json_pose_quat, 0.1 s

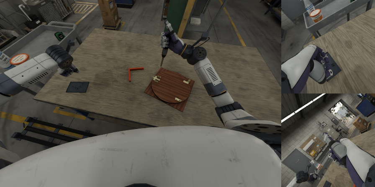R 578 -151 332, -4 99 10, 99 2 17, 0, tips 68 94 79, 22 37 67, 6 32 59, -11 29 57, -27 36 68. L 595 357 136, 20 -16 -97, -35 -93 9, 0, tips 18 -37 106, 19 -57 108, 6 -43 74, -10 -40 66, -21 -39 59. Base. Camera 116 -8 608, 49 -6 -87, -13 -99 0
{"right": {"position": [0.578, -0.151, 0.332], "rotation": [0.488, -0.424, -0.521, -0.557], "gripper": 0.000, "thumb": [0.068, 0.094, 0.079], "index": [0.022, 0.037, 0.067], "middle": [0.006, 0.032, 0.059], "ring": [-0.011, 0.029, 0.057], "little": [-0.027, 0.036, 0.068]}, "left": {"position": [0.595, 0.357, 0.136], "rotation": [0.064, 0.976, -0.174, 0.114], "gripper": 0.000, "thumb": [0.018, -0.037, 0.106], "index": [0.019, -0.057, 0.108], "middle": [0.006, -0.043, 0.074], "ring": [-0.010, -0.040, 0.066], "little": [-0.021, -0.039, 0.059]}, "base": [0.000, 0.000, 0.000]}

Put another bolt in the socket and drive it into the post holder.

{"right": {"position": [0.577, -0.151, 0.332], "rotation": [0.487, -0.424, -0.523, -0.556], "thumb": [0.064, 0.096, 0.080], "index": [0.022, 0.037, 0.063], "middle": [0.005, 0.036, 0.056], "ring": [-0.012, 0.031, 0.053], "little": [-0.027, 0.037, 0.065]}, "left": {"position": [0.572, 0.418, 0.139], "rotation": [0.032, 0.990, -0.088, 0.109], "index": [0.018, -0.057, 0.108], "middle": [0.006, -0.044, 0.074], "little": [-0.022, -0.039, 0.060]}}
